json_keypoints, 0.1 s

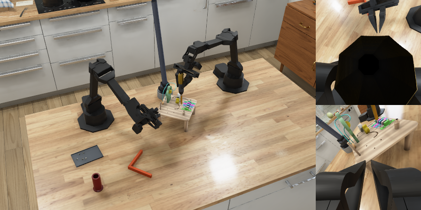R 290 -166 126, -53 69 -50, 85 37 -38, 9. L 271 -23 262, 18 -40 -90, -91 -42 0, 28. Camera 1589 -671 1310, -73 28 -63, 37 93 -1
{"right": {"points": [353.3, -248.5, 186.1, 277.6, -171.6, 131.6, 302.5, -160.7, 120.3]}, "left": {"points": [248.6, 25.5, 369.4, 249.0, -32.8, 261.8, 292.5, -12.9, 261.9]}}

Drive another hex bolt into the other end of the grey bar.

{"right": {"points": [345.8, -290.7, 194.8, 279.5, -212.2, 131.1, 305.1, -207.2, 117.5]}, "left": {"points": [253.3, 39.8, 367.8, 254.5, -17.3, 260.2, 293.5, -0.3, 260.0]}}
